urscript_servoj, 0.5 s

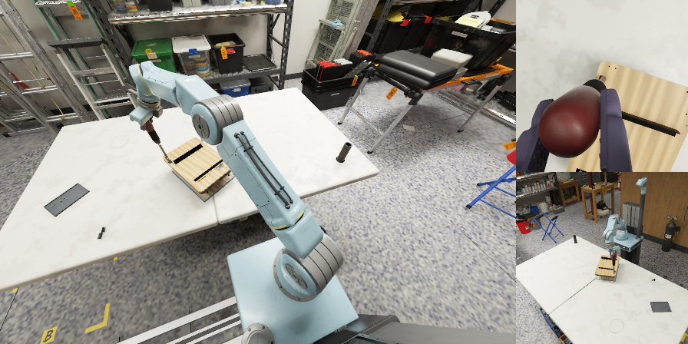R joints -21 51 14 46 -16 69 129, 706 368 295, 26 40 -88, 85 -53 1, 34. Torso joints 483. Base. Camera 11 159 704, 59 -21 -78, -34 -94 0
servoj([-0.3666, 0.8902, 0.2398, 0.8040, -0.2733, 1.2063, 2.2575])
rq_move(133)
set_torso([0.483])
set_base([0.000, 0.000, 0.0000])

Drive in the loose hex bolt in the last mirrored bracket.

servoj([-0.3678, 0.8928, 0.2378, 0.8124, -0.2734, 1.1972, 2.2607])
rq_move(164)
